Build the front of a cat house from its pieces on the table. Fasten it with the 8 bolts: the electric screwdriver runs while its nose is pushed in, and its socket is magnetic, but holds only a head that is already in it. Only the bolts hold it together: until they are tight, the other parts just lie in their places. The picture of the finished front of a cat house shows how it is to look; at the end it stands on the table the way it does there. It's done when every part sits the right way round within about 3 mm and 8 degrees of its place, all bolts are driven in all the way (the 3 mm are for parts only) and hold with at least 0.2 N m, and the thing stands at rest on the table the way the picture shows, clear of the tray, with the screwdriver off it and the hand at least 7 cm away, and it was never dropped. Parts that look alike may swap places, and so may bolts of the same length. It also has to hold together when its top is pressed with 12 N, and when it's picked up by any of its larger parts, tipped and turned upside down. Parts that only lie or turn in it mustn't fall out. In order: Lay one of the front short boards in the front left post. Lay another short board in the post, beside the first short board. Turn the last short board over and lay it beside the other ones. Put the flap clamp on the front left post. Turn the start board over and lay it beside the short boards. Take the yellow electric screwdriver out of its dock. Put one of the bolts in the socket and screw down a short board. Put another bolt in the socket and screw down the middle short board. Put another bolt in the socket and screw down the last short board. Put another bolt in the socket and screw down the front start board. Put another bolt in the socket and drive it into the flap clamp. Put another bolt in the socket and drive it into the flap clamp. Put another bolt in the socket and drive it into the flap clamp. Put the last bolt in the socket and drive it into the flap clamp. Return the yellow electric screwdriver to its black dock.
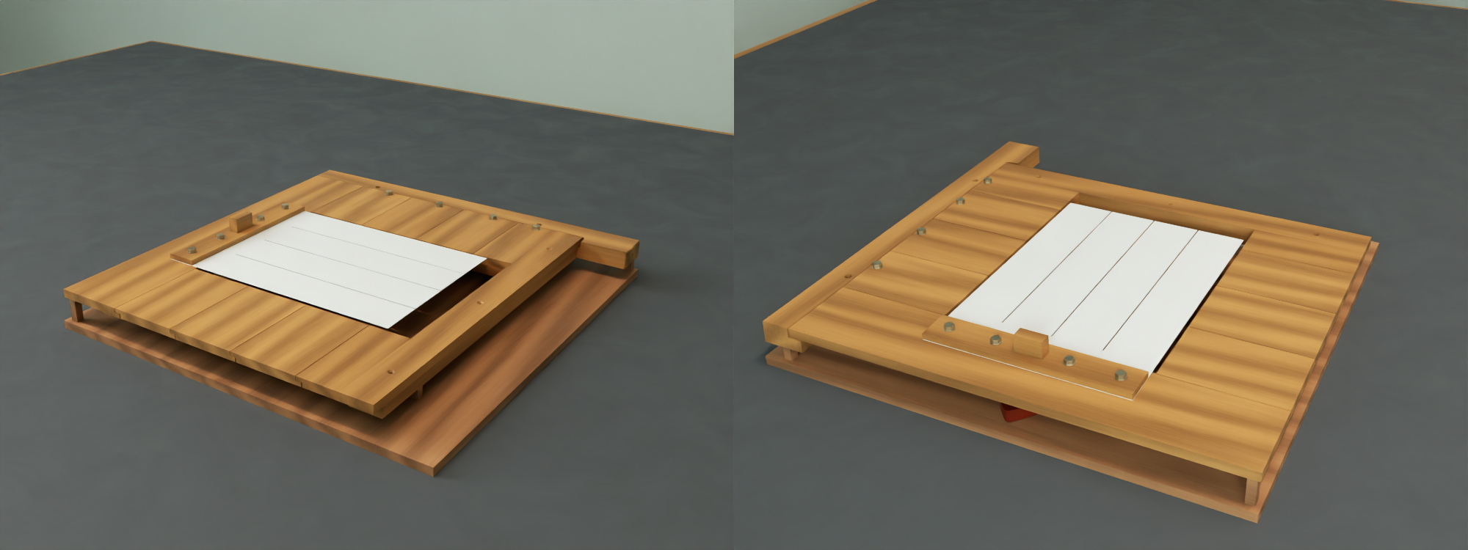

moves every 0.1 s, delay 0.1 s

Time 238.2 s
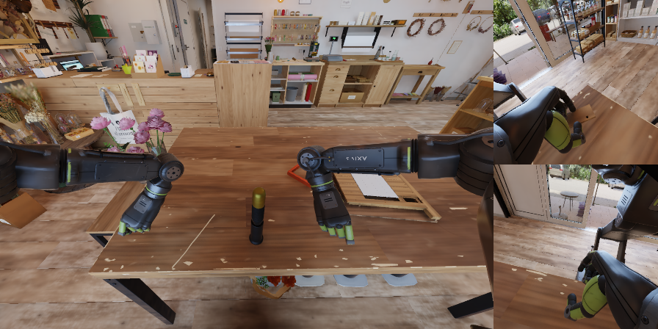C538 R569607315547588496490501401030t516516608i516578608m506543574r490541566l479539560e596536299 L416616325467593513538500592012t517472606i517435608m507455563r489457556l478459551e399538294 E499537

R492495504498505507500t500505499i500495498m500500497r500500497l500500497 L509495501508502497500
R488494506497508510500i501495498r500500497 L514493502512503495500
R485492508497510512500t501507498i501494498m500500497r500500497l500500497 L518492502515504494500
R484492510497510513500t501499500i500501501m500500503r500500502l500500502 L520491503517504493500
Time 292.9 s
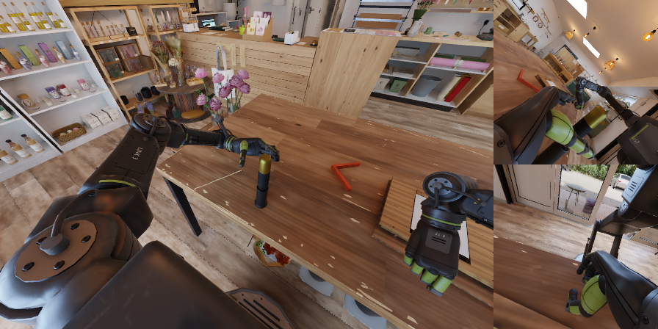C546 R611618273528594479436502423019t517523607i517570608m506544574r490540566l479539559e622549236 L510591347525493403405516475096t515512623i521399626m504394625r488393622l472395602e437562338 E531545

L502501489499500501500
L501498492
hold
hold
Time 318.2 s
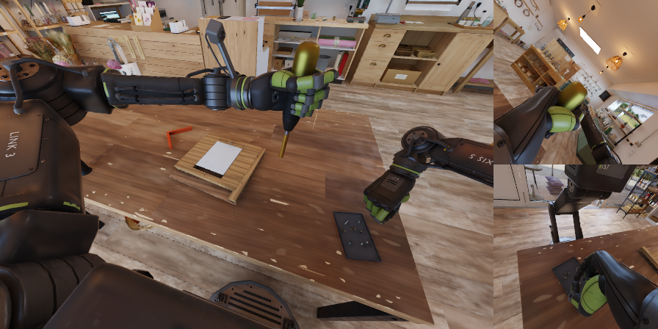C547 R597611301522594475410509457000t518537606i519555608m507543572r490540563l479539557e622544259 L532525308548493413414515451000t536435602i520465572m506466572r491471570l480472568e415529318 E517547

R500504500502518499500 L505492497
R499504500502518499500 Lm500490479
R499504501502518499500r500501501l500500501 L498498499l499488480
R500503501503518499500
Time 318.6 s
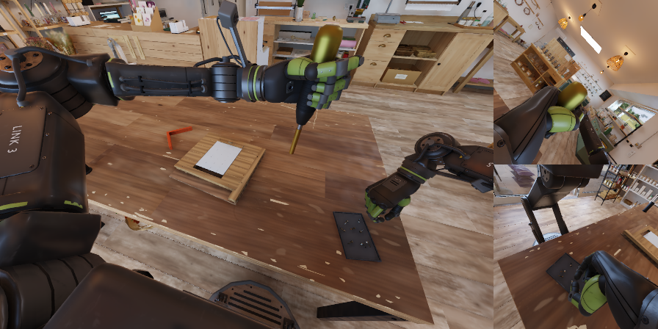C547 R597614302515595472402511483000t518537606i519557608m507544574r490540565l479539559e625545254 L536522307549494413414514451000t536435602i520465572m506466572r491471569l480472568e418527319 E517547

R500504501503518499500r500500501
R500504500502519499500
R500504500502519499500
R500504500502518499500 Lm499490479
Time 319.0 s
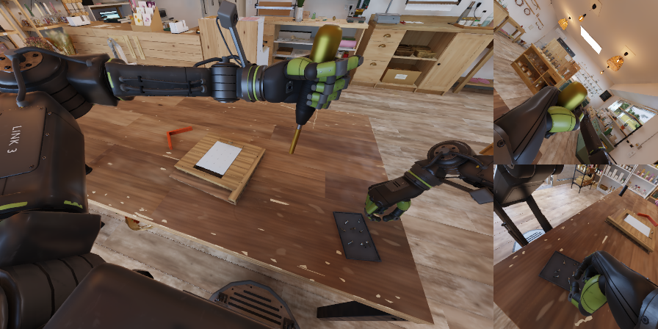C547 R597616303509595472401513510000t518537606i519557608m507544574r490540566l479539560e628546247 L536522307549494413414514451000t536435602i520465572m506466572r491471569l480472568e418527319 E517547

R500504501503518500500e505499486
R500505501503519500500
R500505500502518499500
R500505500502518499500 Ll498488481
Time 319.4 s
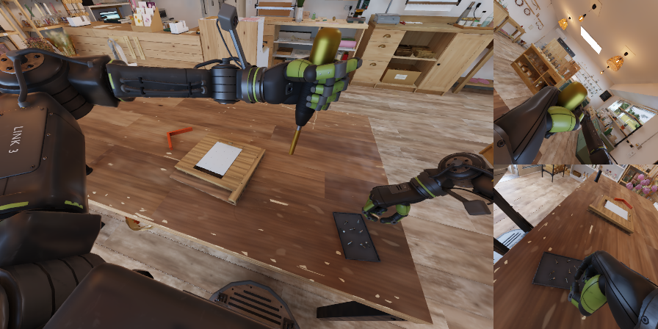C547 R597619304502596473408512538000t518537606i519557608m507544574r490540566l479539560e630547241 L536523307549494413414514451000t536435602i520465572m505466572r491471569l480472568e418528319 E517547

R500504501502518499500
R500505500502518499500
R500505500502518499500
R500505500503518499500
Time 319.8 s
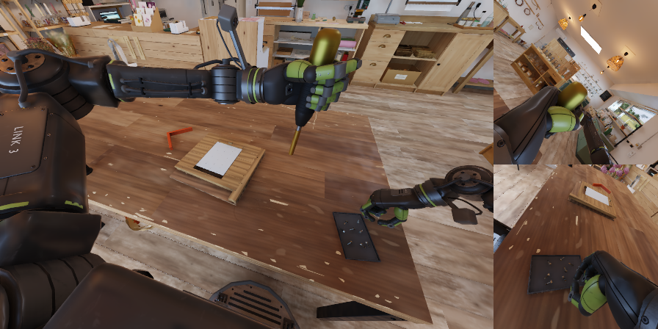C547 R597622304497597476422513561000t518537606i519557608m507544574r490540566l479539560e632548234 L536523307549494413414514451000t536435602i520465572m505466572r491471569l480472568e418528319 E517547

R500506500503518499500
R499507500502517499500
R499509500501514499500 Lm500490479
R500510500501510499500
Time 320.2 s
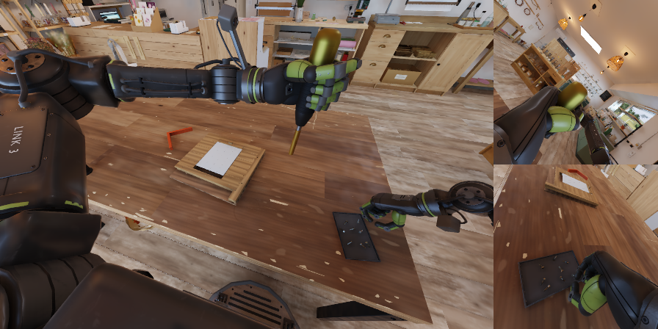C547 R597625305492598480441511580000t518537606i519557608m507544574r490540566l479539560e632548228 L536523307549494413414514451000t536435602i520465572m505466572r491471569l480472568e418528319 E517547

R499509500501506500500
R499506499
R499503499
hold
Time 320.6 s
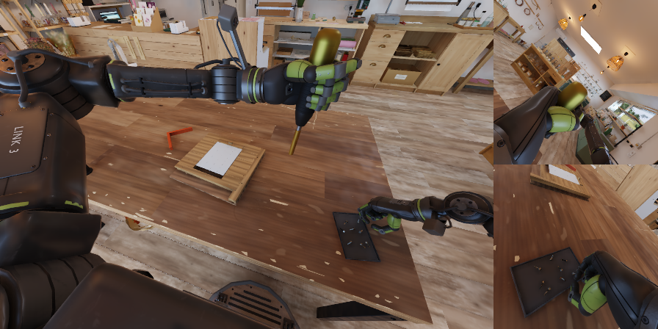C547 R597629305490598482449510586000t518537606i519557608m507544574r490540566l479539560e633549228 L536523307549494413414514451000t536435602i520465572m506466572r491471569l480472568e418528319 E517547

hold
hold
Lr499487476
Lm500490480
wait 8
Lm499490480
hold
R499499499
R495502497502499500500
R490506495503498501500
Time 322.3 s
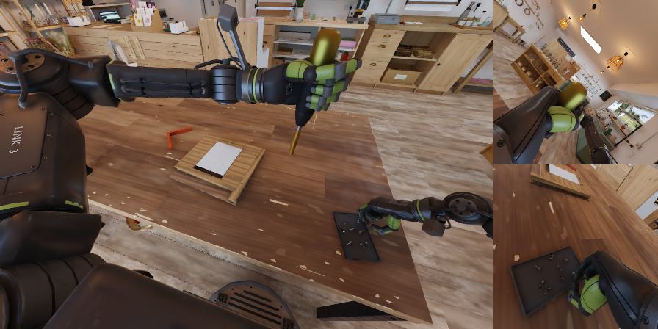C547 R597630305490598482449510585000t518537606i519557608m507544574r490540566l479539560e633549228 L536523307549494413414514451000t536435602i520465572m505466573r491471569l480472568e418528319 E517547

R489509495503498502500
R490509496503498502500 Lr499487477
R494507497 Lm500490480
R497504498
